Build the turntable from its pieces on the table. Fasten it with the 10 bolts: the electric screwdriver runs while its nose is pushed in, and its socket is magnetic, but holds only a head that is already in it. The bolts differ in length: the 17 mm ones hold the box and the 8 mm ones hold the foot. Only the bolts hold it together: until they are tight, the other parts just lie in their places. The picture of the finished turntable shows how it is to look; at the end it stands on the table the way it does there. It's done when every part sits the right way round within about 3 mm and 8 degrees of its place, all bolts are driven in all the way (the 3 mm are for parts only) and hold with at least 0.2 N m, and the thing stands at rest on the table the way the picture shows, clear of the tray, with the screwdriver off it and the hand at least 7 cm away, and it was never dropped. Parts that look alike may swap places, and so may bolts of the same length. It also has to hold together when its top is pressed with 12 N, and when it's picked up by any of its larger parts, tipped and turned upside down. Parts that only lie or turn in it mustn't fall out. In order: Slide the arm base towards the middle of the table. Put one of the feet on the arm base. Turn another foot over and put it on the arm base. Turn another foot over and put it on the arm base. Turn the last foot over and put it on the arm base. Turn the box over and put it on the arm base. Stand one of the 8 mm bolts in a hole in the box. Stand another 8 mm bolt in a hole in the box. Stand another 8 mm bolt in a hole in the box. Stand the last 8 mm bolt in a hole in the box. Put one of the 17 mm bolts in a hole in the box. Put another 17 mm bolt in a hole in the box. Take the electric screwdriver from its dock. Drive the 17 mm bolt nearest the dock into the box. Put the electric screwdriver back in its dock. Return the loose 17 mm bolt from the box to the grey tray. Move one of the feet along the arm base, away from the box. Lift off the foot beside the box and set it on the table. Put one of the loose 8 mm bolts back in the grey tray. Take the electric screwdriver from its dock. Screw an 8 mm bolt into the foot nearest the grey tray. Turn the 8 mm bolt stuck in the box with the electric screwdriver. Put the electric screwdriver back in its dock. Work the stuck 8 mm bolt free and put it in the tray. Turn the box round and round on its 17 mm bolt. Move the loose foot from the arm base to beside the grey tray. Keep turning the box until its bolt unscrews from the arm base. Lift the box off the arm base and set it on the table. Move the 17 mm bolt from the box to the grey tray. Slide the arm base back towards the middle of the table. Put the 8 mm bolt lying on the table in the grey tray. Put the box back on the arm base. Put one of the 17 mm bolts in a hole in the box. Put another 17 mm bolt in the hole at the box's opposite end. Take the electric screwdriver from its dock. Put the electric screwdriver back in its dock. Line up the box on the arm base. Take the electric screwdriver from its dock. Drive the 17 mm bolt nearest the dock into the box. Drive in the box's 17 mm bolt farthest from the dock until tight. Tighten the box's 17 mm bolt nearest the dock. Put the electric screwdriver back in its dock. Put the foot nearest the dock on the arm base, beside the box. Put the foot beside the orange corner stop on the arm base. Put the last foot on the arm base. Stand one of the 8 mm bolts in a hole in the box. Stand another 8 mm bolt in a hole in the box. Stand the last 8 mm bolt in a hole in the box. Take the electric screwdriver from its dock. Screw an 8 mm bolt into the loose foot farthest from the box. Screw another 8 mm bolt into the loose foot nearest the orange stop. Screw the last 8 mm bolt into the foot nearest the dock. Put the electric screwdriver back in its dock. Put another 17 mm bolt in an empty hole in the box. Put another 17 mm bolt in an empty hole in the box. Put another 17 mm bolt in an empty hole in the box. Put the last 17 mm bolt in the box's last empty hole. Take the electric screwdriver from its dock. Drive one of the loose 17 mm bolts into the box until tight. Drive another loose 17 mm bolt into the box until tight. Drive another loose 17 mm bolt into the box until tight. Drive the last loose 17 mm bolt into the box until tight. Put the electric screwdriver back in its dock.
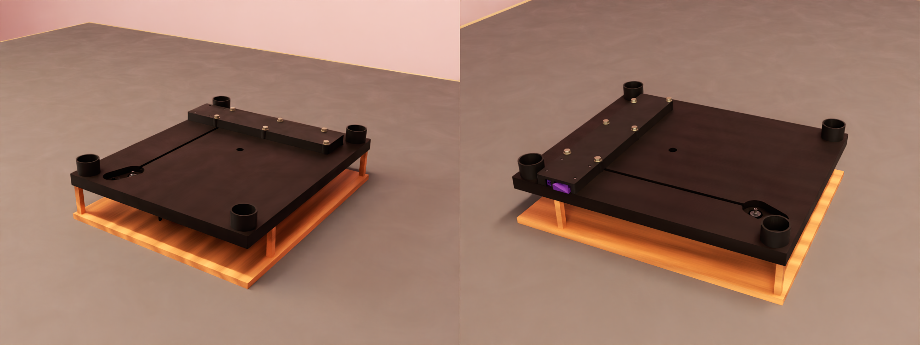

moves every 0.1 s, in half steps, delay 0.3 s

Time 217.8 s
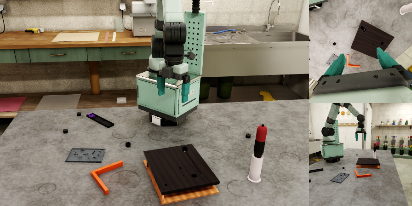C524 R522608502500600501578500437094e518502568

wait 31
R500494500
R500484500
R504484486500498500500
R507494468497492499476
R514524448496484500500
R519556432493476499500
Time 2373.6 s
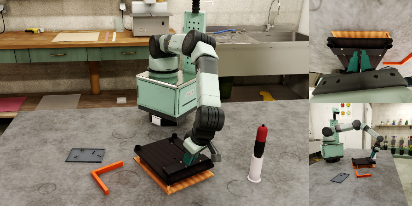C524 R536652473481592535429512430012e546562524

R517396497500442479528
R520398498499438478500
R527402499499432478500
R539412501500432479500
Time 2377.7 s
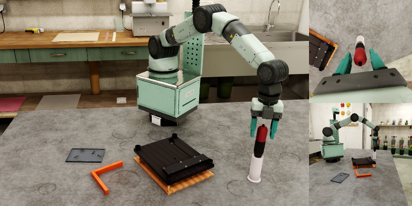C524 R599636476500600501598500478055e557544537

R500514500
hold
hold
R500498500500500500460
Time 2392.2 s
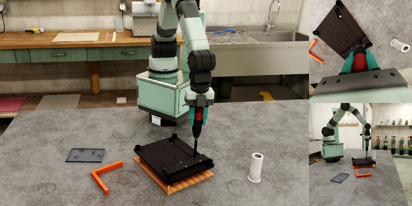C524 R544629490500600500600500506034e525516548

hold
hold
hold
hold
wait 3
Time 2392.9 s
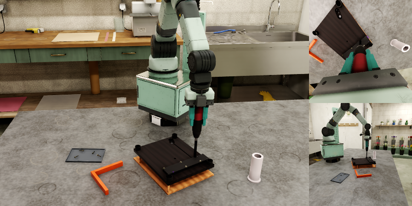C524 R544629490500600500600500506034e525516548

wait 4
R500500500
hold
hold
hold
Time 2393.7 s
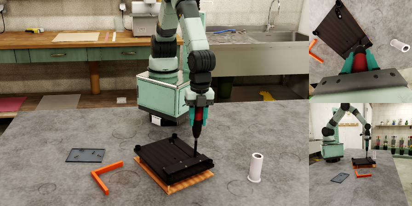C524 R544629490500600500600500506034e525516548

hold
hold
hold
hold
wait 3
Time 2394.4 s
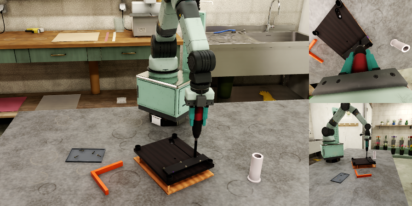C524 R544629489500600500600500506034e525516548

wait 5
R500500500
hold
R501502502
hold
hold
R500502500
hold
hold
hold
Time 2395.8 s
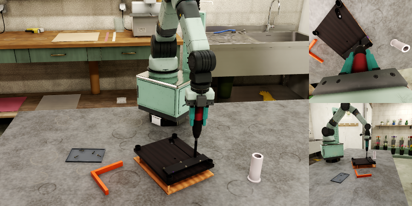C524 R544629490500600500600500506034e526516548

hold
hold
hold
hold
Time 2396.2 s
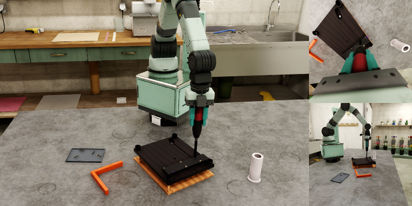C524 R544629490500600500600500506034e526516548

hold
hold
hold
hold
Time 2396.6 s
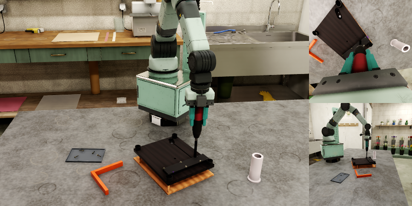C524 R544629490500600500600500506034e526516548

hold
R500498500
R499496498
R499492498
R499486498
R501480497
R500478500
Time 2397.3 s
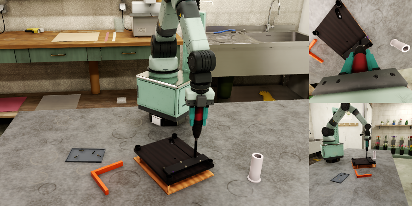C524 R544629489500600501600500506034e525516548

R493476513
R488476532
R477480557
R469490579
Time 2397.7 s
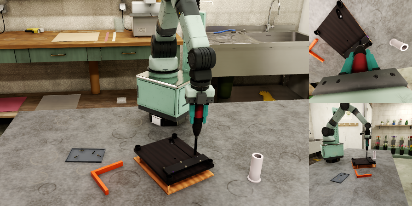C524 R544625490500600501600500506034e525514550

R464496591500498500500
R463496597
R463496597500500500500
R462498592
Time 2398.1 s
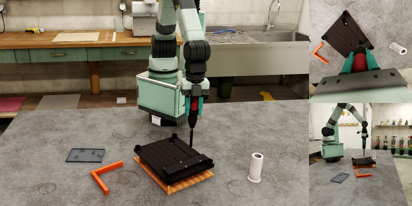C524 R539622502500600500600500506034e522506561

R466500586
R469502575500500500500
R479510553
R489518529
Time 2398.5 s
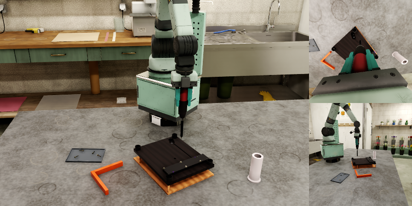C524 R531622522500600499600500506034e518500574

R495514512501500502500
R497504504
hold
R500498500
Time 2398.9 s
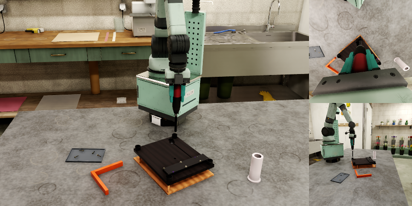C524 R527625531500600499600500506034e518499576

hold
hold
hold
hold
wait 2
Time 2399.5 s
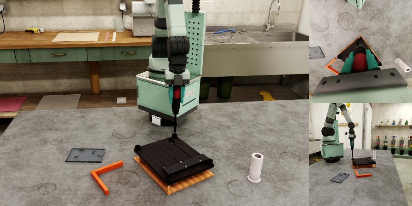C524 R527625532499600499600501506034e518499576

hold
hold
hold
hold
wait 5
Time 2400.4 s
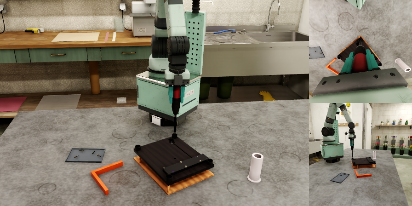C524 R527625532499600499600501506034e518499576

R502506499
R503514496
R501516497501500502500
R501512497
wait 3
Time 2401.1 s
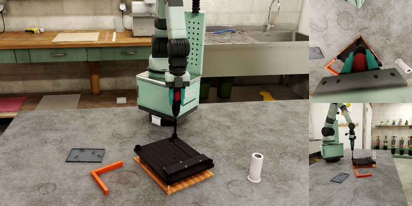C524 R528628531499600500600501506034e519500573

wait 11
R498498501
R498498501499500498500
R497500502
hold
R500502500
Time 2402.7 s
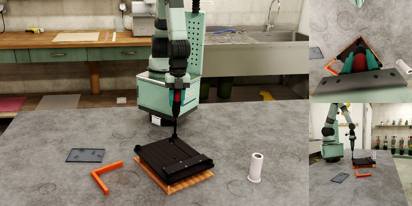C524 R527629531499600499600501506034e518500573

R500502500
R500502500
hold
hold
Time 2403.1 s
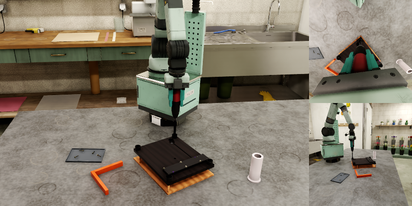C524 R527629531500600499600501506034e518500572

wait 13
R502500499
hold
R502502499
R500502500
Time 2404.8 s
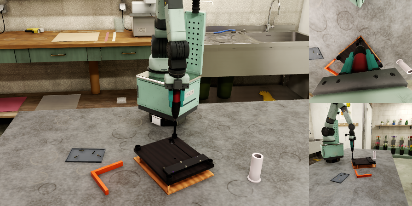C524 R527630531499600499600501506034e518500572

R500504500
hold
hold
hold
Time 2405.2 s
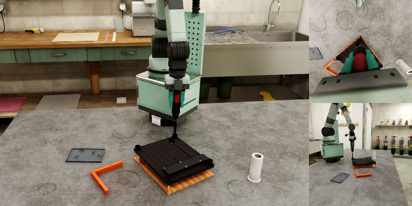C524 R527630531499600499600501506034e518501571

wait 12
R497504504
hold
hold
R497502499
R499502498
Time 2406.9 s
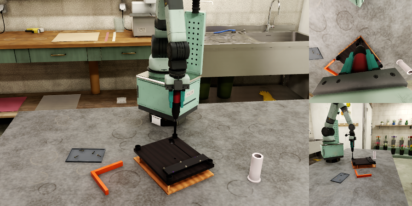C524 R527630531500600499600500506034e518501571

hold
R503502501
R504502500
R505502502
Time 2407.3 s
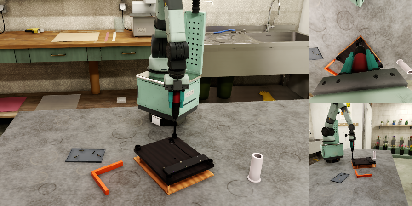C524 R527630531500600499600500506034e518501571

R504504503
R500504504
R497502504
R497502504
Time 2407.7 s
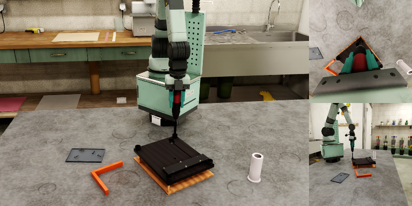C524 R528630531499600499600501506034e519501571

R497504502
R496504500
R497502499
R499502498
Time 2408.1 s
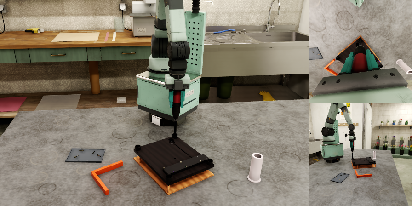C524 R527630531500600498600500507034e518501572

R501502497
R503502496
R503502498
R504502503
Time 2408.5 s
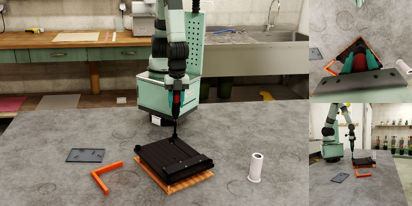C524 R527631531500600499600500506034e518501571

hold
hold
R503502501
hold
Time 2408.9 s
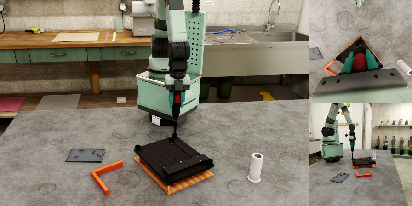C524 R528630531499600499600501506034e519501571

hold
hold
hold
hold
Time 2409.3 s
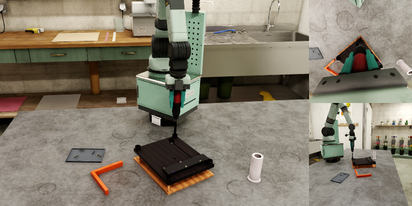C524 R528630531498600499600502506034e519501571

hold
hold
hold
hold
hold
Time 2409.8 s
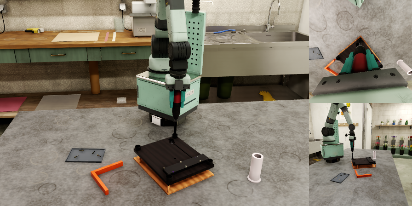C524 R528630531498600499600502506034e519501571

hold
hold
hold
hold
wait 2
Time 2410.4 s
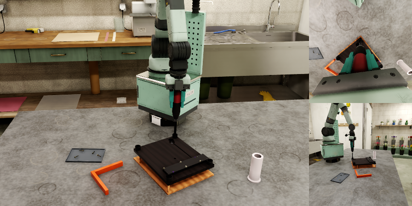C524 R528630531498600499600502506034e519501571

hold
hold
hold
hold
hold
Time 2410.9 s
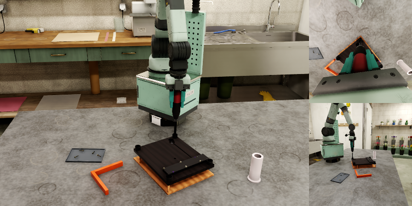C524 R528630531498600499600502506034e519501571

hold
hold
hold
hold
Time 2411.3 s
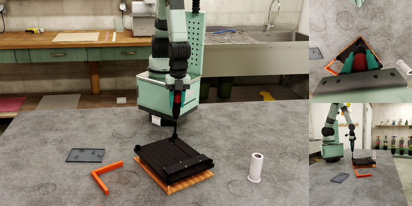C524 R528630531498600499600502506034e519501571

hold
hold
hold
hold
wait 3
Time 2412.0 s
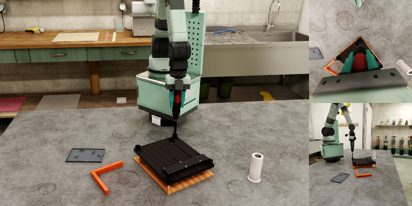C524 R528630531498600499600502506034e519501571

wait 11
R501502502
R499502503
R498504501
R498506501
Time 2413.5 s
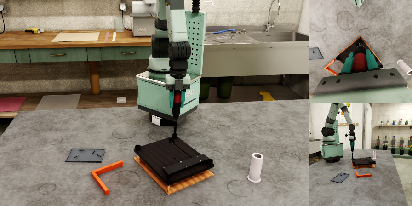C524 R528630531499600499600502506034e519501571

hold
hold
hold
hold
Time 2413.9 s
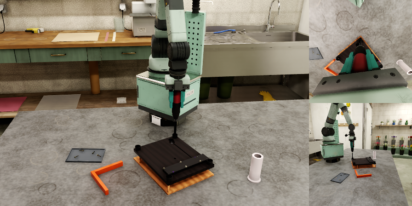C524 R528631531499600499600501506034e519501571

hold
hold
hold
hold
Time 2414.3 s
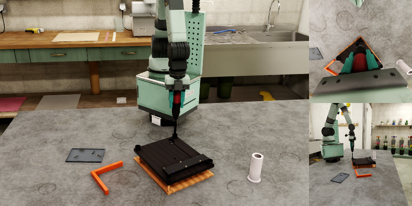C524 R528631531499600499600501506034e519501571

R501506502
hold
R501504502
hold
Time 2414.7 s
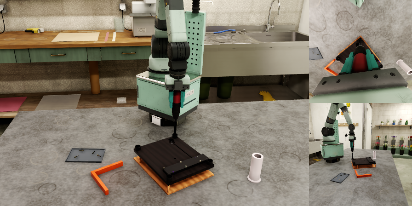C524 R528631531499600499600501506034e519501571

hold
hold
hold
hold
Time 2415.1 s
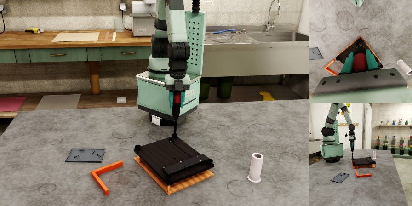C524 R528631531499600499600501506034e519501571

hold
hold
hold
R500506500
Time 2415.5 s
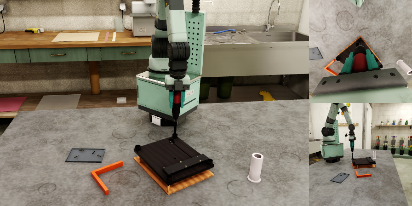C524 R528631531499600499600501506034e519501571

hold
R498504501
R499502503
hold
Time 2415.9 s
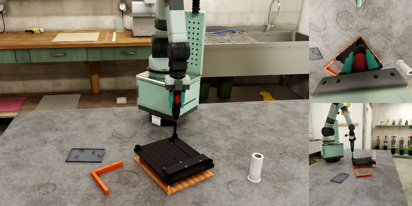C524 R528631531499600499600501506034e519501571

R501504502
hold
hold
hold
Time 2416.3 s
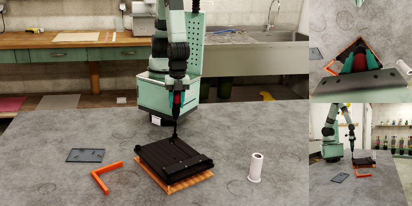C524 R528631531499600499600501506034e519501571

hold
hold
hold
R500506500
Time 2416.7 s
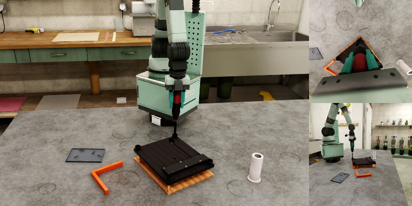C524 R528631531499600499600501506034e519501571

hold
hold
hold
hold
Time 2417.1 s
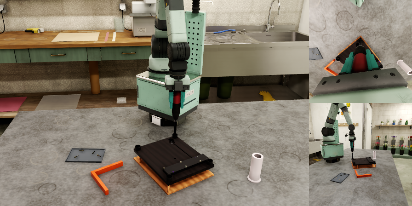C524 R528631531499600499600501506034e519501570

hold
Re490502494
hold
hold
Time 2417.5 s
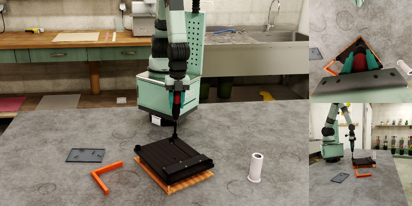C524 R528631531499600499600501506034e519501570

hold
hold
hold
hold
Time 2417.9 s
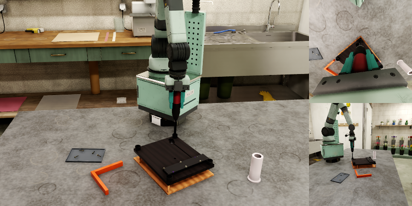C524 R528631531499600499600501506034e518501570

hold
hold
hold
hold
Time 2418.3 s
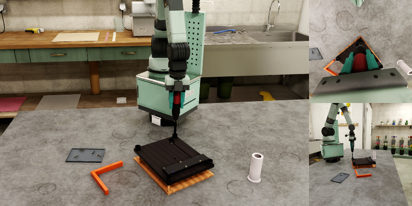C524 R528631531499600499600501506034e518501570

R501504502
hold
hold
hold
